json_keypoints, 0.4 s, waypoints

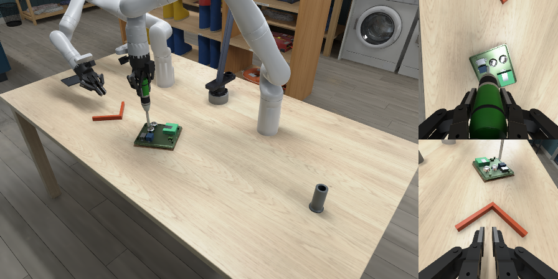R 425 -368 98, -5 81 -59, 99 11 6, 12. L 437 -14 238, 0 -1 -100, -98 -19 0, 39. Camera 1102 898 831, -60 -52 -61, -66 75 0
{"right": {"points": [431.3, -464.5, 168.8, 409.1, -369.4, 97.3, 440.8, -365.8, 99.3]}, "left": {"points": [437.0, -12.8, 357.8, 408.2, -19.5, 237.8, 466.5, -8.0, 237.9]}}

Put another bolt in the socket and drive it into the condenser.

{"right": {"points": [419.9, -545.4, 182.1, 395.3, -471.4, 89.5, 426.6, -465.1, 91.7]}, "left": {"points": [436.3, -4.0, 327.7, 412.0, -9.1, 207.7, 460.8, 0.5, 207.7]}}
